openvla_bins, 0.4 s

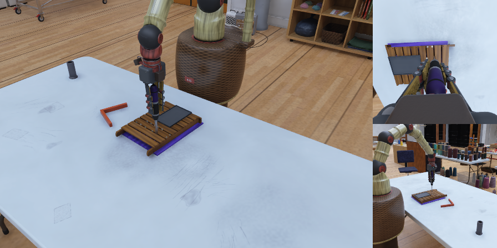R -123 -66 1238, 0 82 57, -65 43 -62, 29. Base. Camera 828, 0 -82 -58

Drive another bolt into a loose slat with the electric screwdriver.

128 120 120 128 128 128 0 128 128 128
